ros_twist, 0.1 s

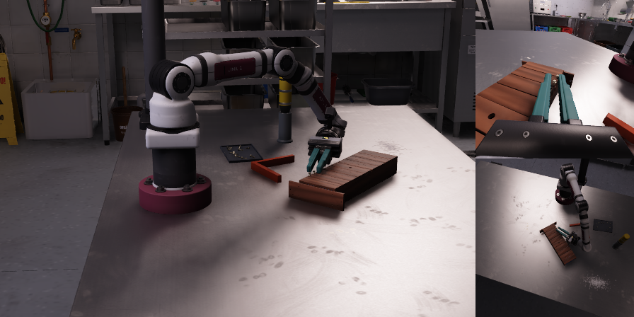R 336 43 59, -37 -92 -16, -93 37 -1, 12. Camera 49 -1636 621, 6 95 -30, 100 -6 -1

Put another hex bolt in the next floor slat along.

twist: {linear: {x: -0.007, y: 0.012, z: 0.055}, angular: {x: 0.00, y: 0.00, z: 0.00}}
gripper: {position: 0.012}
